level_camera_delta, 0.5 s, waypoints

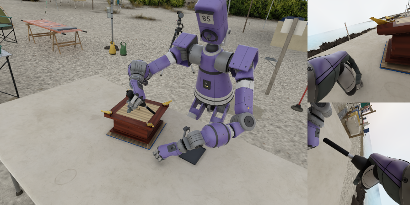R -73 467 738, -48 74 -46, 56 -15 -82, 0, tips 12 51 117, 20 32 117, 7 40 72, -10 38 69. L 82 741 760, -28 91 30, 92 17 35, 0, tips 18 -38 106, 20 -51 108, 7 -44 68, -10 -41 61. Base. Camera 763, 4 49 87, 100 -7 0

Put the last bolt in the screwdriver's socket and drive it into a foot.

R542531467500500500500t517518490i502491494m500500497r500501496 L519456525548449523500t500498499i500502499m500500500r500500501 B500500500
